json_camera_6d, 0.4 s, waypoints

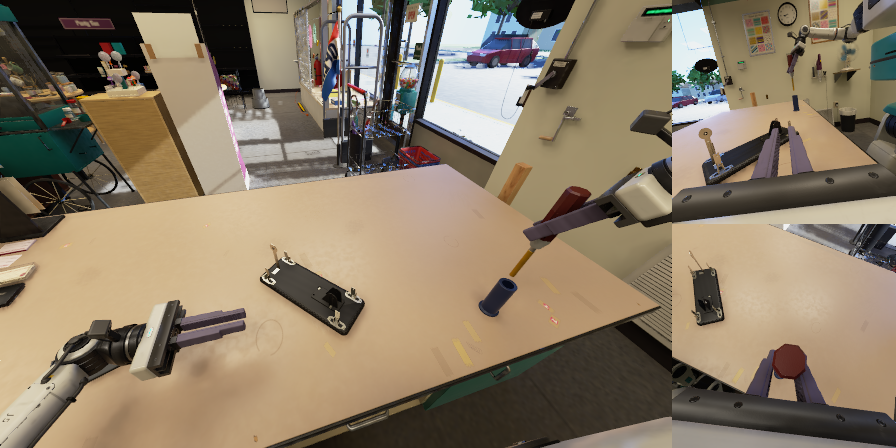R 401 12 444, -26 40 88, 85 -34 41, 30. L -204 202 471, 96 -13 24, 27 61 -74, 16. Base. Head -14 40. Camera 569, 0 -77 -64
{"right": {"position": [0.401, 0.012, 0.444], "rotation": [-0.460, -0.853, 0.247, 0.848, -0.340, 0.406], "gripper": 0.030}, "left": {"position": [-0.204, 0.202, 0.471], "rotation": [0.052, -0.779, -0.625, 0.271, 0.613, -0.742], "gripper": 0.016}, "base": [0.000, 0.000, 0.000], "head": [-0.250, 0.692]}

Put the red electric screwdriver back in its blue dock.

{"right": {"position": [0.410, 0.021, 0.451], "rotation": [-0.437, -0.863, 0.254, 0.863, -0.322, 0.389], "gripper": 0.000}, "left": {"position": [-0.204, 0.202, 0.471], "rotation": [0.051, -0.780, -0.624, 0.271, 0.612, -0.743], "gripper": 0.016}, "base": [0.000, 0.000, 0.000], "head": [-0.250, 0.692]}
